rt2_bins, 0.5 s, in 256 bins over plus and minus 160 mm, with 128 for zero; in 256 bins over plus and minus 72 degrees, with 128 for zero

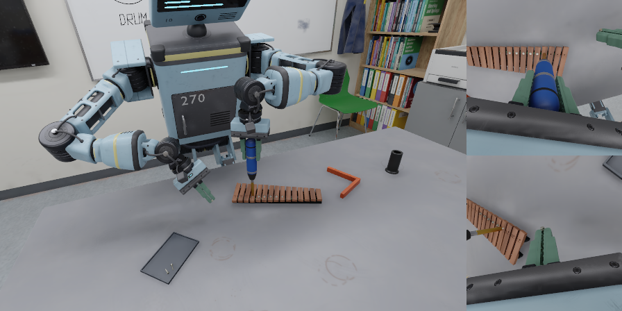R 415 -88 71, 29 47 -84, 18 -88 -43, 2. L 417 63 195, -1 0 -100, -57 -82 0, 34. Base. Camera 1058 -186 585, -84 25 -49, 32 95 -7

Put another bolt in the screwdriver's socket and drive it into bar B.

0 102 181 135 110 77 188 255 126 127 127 128 128 128 209 128 128 128
